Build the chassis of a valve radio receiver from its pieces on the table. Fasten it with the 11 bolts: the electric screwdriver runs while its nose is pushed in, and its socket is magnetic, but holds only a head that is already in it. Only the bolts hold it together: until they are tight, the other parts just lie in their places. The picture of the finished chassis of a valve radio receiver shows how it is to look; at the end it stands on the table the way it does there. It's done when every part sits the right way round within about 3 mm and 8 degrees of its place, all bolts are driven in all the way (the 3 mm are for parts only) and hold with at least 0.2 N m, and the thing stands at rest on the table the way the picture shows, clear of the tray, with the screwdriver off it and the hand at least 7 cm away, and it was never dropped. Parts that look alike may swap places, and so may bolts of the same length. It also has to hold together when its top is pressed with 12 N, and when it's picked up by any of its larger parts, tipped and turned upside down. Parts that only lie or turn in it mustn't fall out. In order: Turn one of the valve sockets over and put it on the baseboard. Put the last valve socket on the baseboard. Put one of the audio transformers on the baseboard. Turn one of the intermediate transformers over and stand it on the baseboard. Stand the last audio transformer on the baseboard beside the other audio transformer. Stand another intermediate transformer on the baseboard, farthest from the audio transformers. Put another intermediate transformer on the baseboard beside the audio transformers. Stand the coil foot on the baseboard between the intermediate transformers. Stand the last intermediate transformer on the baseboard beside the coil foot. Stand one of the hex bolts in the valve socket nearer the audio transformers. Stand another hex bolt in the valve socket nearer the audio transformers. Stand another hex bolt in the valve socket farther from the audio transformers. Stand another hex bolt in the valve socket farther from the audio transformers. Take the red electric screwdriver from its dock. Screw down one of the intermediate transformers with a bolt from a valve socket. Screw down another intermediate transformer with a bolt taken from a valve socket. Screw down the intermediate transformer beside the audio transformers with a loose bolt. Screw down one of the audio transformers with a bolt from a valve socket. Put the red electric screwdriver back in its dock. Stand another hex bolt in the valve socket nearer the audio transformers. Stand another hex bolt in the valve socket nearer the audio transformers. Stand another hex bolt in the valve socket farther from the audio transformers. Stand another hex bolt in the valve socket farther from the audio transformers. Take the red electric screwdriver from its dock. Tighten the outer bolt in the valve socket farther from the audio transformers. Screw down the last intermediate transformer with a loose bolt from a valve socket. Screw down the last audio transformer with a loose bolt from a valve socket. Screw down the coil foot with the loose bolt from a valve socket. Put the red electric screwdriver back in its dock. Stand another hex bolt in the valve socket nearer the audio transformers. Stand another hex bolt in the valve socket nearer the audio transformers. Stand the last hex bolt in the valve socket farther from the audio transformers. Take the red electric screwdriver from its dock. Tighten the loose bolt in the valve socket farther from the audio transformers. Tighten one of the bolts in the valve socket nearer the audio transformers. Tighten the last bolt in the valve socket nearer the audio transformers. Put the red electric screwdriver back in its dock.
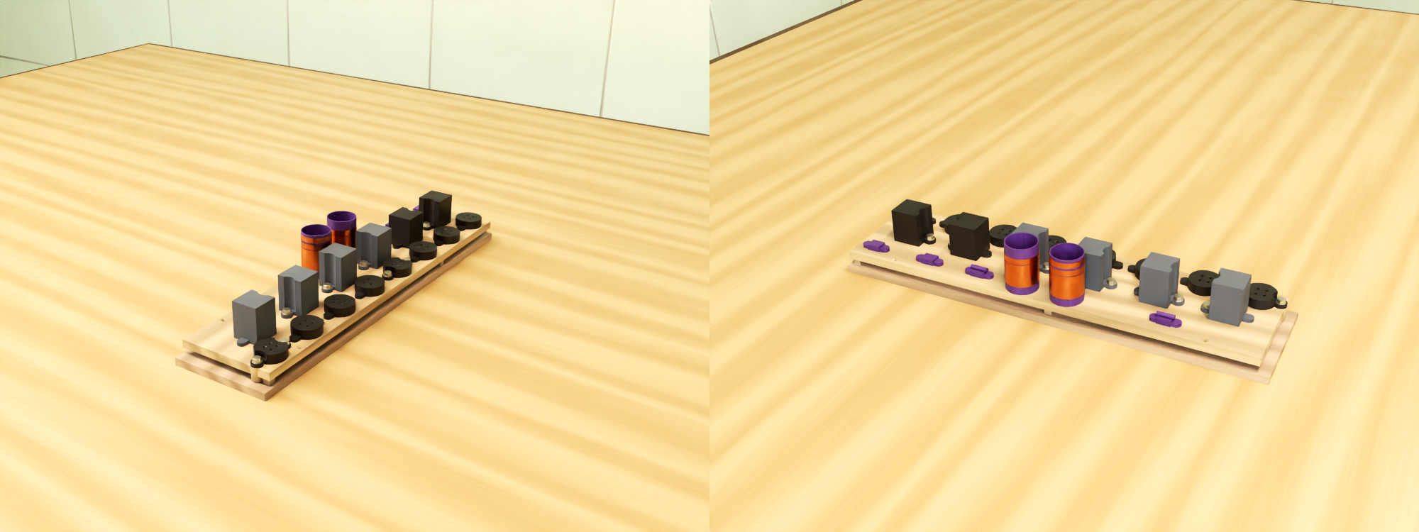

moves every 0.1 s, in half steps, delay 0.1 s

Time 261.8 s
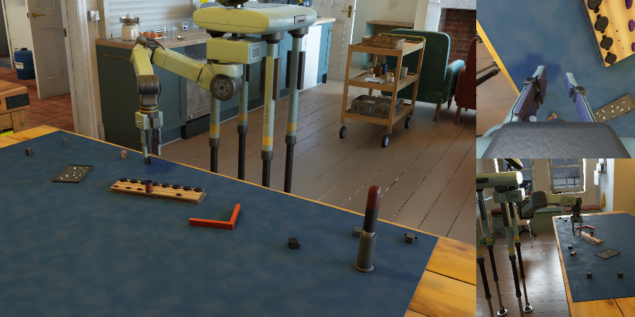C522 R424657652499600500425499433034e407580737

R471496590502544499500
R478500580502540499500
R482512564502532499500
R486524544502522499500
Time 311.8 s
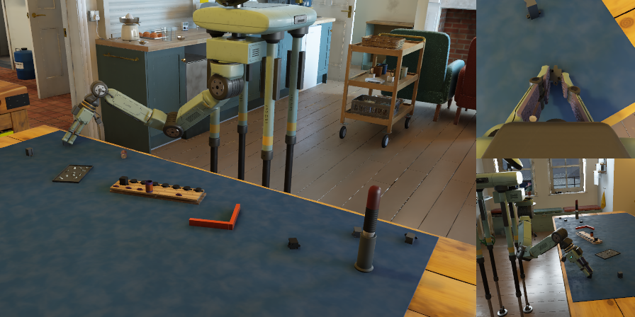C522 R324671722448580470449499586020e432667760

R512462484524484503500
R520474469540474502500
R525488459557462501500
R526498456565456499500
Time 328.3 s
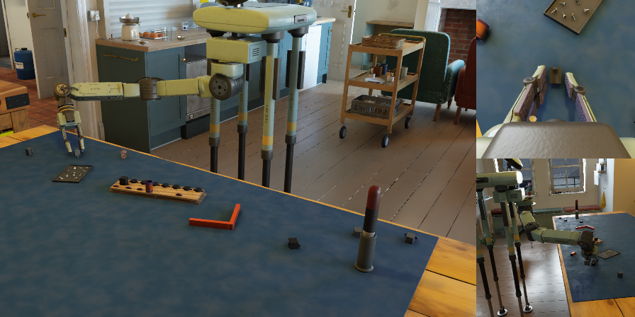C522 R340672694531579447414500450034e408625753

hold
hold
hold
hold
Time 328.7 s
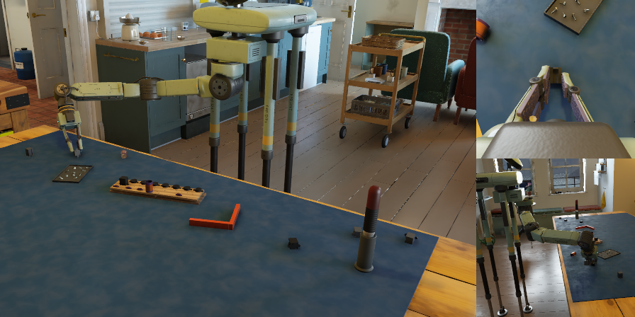C522 R340672694531579447414500450020e408625753

hold
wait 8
R500498500
R500486500
R502470499502500501500
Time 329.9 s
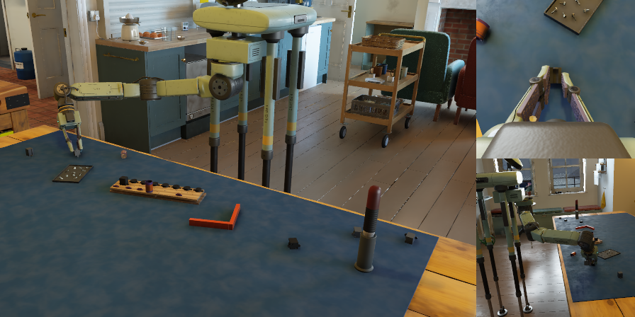C522 R340672694531579447414500450020e408625753

R505462496516500510500
R506466494533500519500
R506482492548500527500e500454515
R504496493558500532500
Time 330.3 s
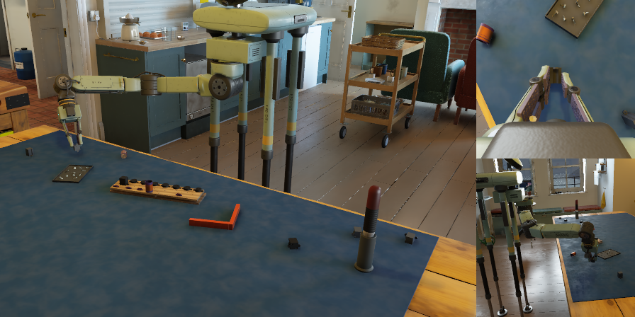C522 R341665693525587458413500450020e408619756

R505502490561500536500
R505498488561500536500
R507498488563500535500
R507498488563500535500
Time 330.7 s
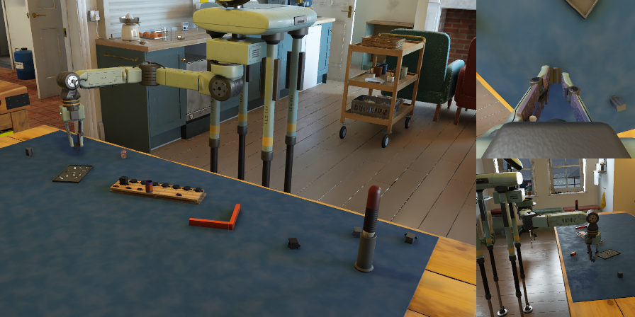C522 R342665691500600501413500450020e407607754

R507498488564500537500e481460424
R507498488563500535500
R507498488561500534500e487470402
R507500489556500531500e493472402
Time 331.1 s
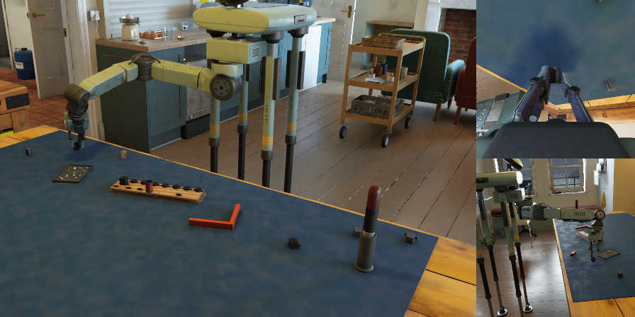C522 R344664688474585546413500450020e403597738

R504508493538500522500
R503522495521500513500
R500532500510500505500
R498528501
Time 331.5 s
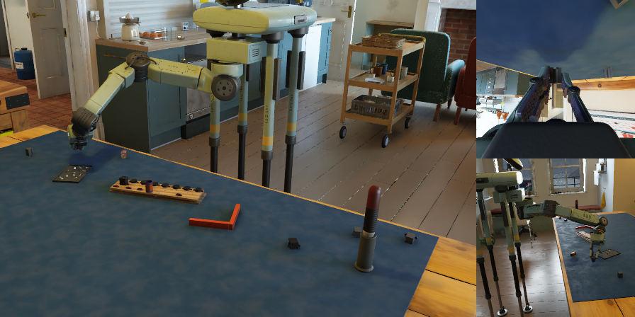C522 R345667687461562568413500450020e402596722

R500516500
hold
hold
hold
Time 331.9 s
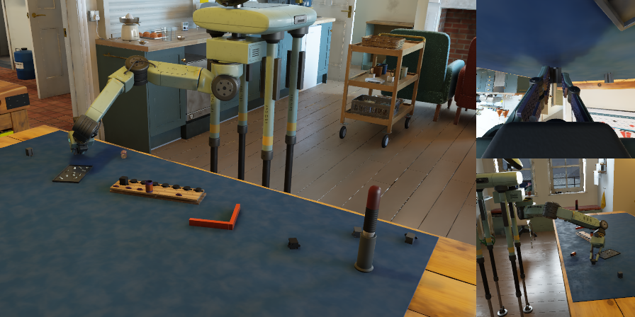C522 R344670687460560569413500450020e401598721

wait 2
R500502500
R499506498
R499508498
R500510500
R501508502
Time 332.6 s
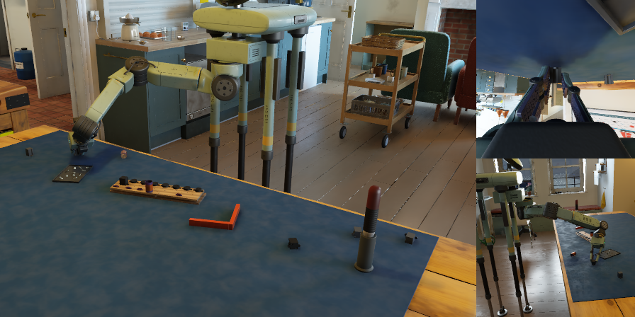C522 R344671686460561569413500450020e401599721

R500500500
hold
hold
hold
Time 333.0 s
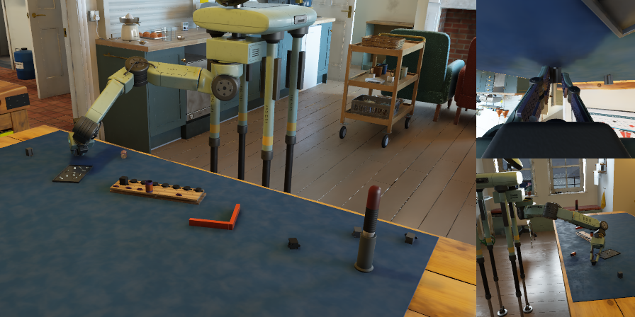C522 R344672686460560569413500450020e401599720

hold
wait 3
R500498500500500500515
R500498500500502500510
hold
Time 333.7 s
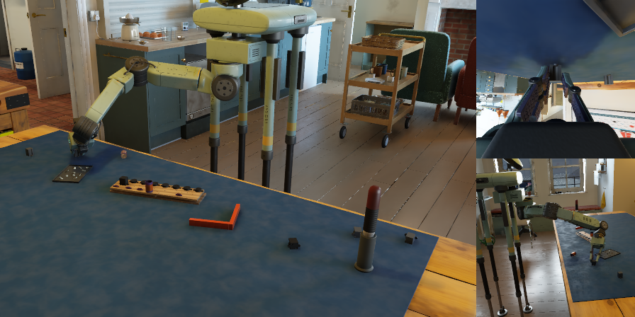C522 R344671686460560569413500450026e401599721

hold
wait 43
R500492500
R501478502
R499466502493498496504
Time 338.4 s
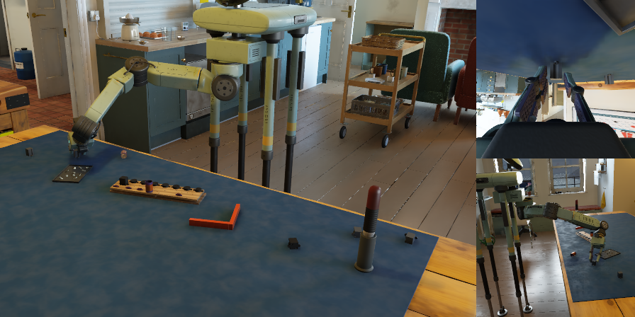C522 R344671686461560569413500451030e401599720

R497462503477500486500
R495470506461500476500
R496488507449500470500
R496502507441500466500
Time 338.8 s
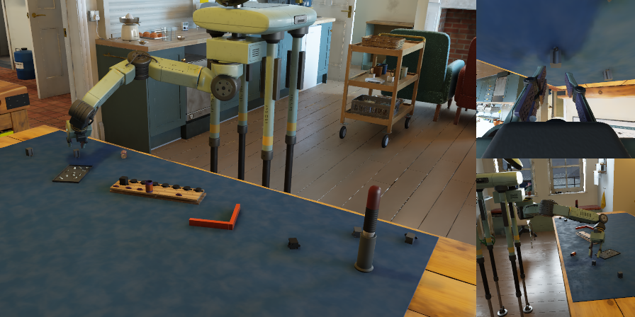C522 R344664687467574559413500450034e403593729

R498504507437500465500
R497502505439500466500
R495502506444500469500
R495508506458500477500
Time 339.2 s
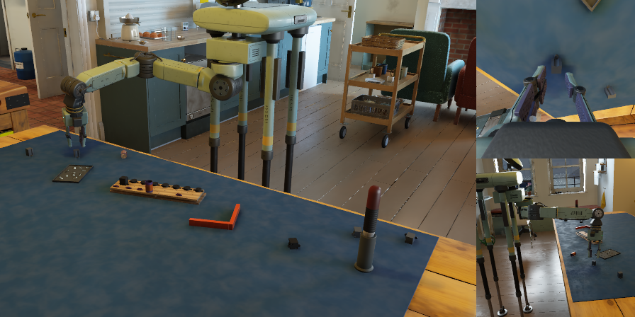C522 R343664688489597520413500450034e405598747

R497518505478500488500
R499518502492500494500
hold
hold
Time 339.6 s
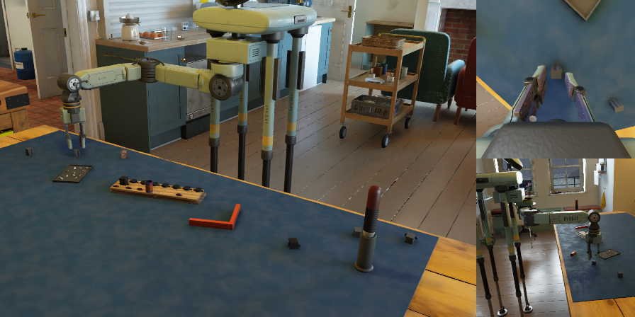C522 R343667689500600500413500450034e407604753

hold
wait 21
R500502500
R499512498
R499524498
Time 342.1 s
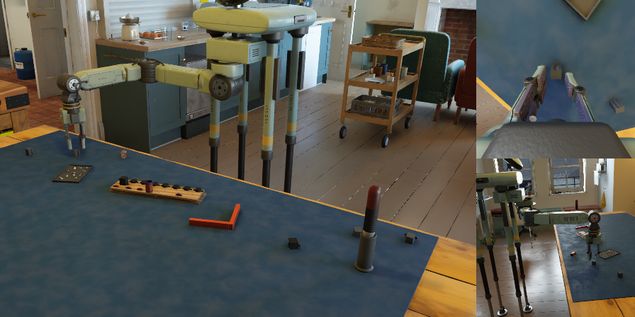C522 R343667689500600500413500450034e407604753

R499526498
R499522498
R500512500
R500506500
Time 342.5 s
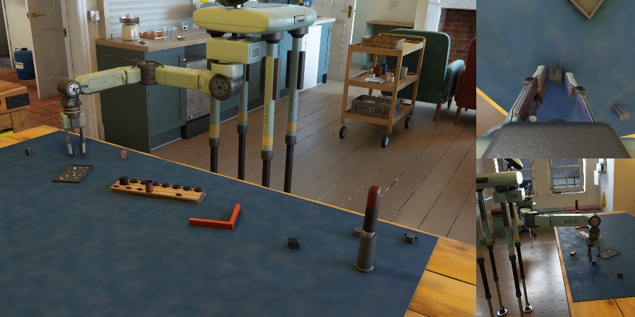C522 R342672689500600500413500450034e406607753

hold
R500500500498500501477
hold
hold
